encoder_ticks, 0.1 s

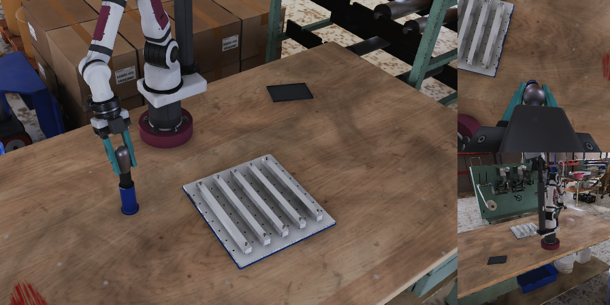R joints 57 11 127 20 42 -96, 245 -243 160, 34 2 -94, 8 -100 0, 34. Camera 1101 -553 968, -61 45 -65, 57 82 3
2696,2179,3491,2276,2521,951,34

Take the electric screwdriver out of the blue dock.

2696,2164,3483,2254,2544,964,0
